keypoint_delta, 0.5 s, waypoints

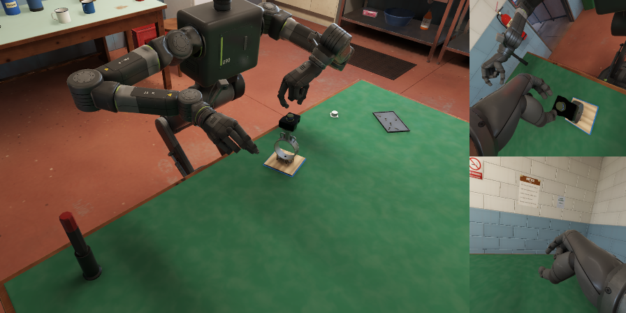R 46 550 686, 73 59 -34, 15 -62 -77, 20, tips 15 22 124, 15 71 125, 7 43 74, -10 41 66, -22 39 60. L 187 580 967, -1 100 -3, 95 2 31, 33, tips 15 -23 124, 24 -70 125, 6 -71 125, -10 -40 66, -21 -39 60. Base. Camera 835, 0 64 77, 100 0 0

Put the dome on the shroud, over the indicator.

R500500500499503503500497496t500500500i500500500m500500500r500501499l500500499 L530497538505500504498500496t500502501i500498500m500498500r500500500l500500500 B500500500
